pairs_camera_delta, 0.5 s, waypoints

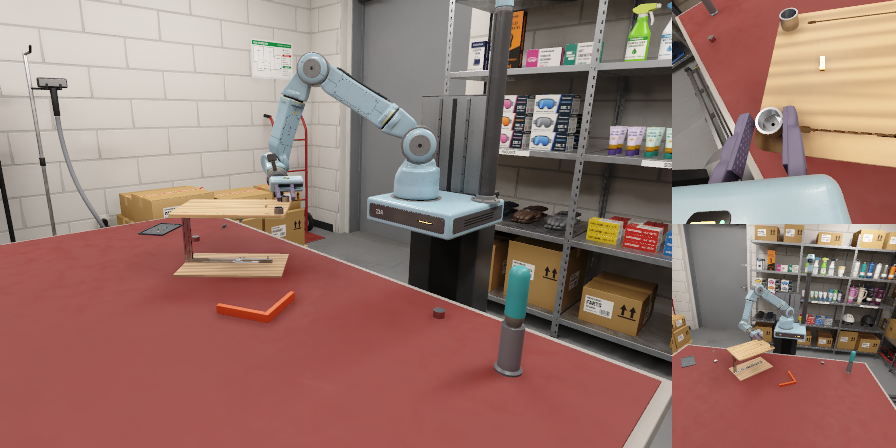R -167 -81 1315, 20 63 -75, -98 5 -21, 31. Base. Camera 450, 1 -97 -26

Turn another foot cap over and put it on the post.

position x=-1 y=-12 z=-5 grip=+5 | base forward=+0 left=+0 turn_left=+0.0
